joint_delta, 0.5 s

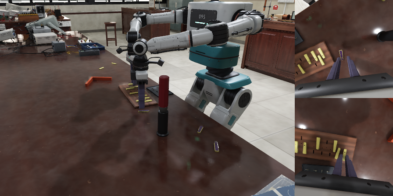R joints 86 33 -100 91 -93 78 65, 487 -150 34, 0 0 -100, -11 -99 0, 12. L joints 87 18 -100 55 -86 79 14, 597 155 45, 0 0 -100, 39 92 0, 27. Torso joints 314. Base. Camera 1022 988 489, -44 -80 -40, -88 48 0

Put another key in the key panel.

R493513496508492492497488 B500500500
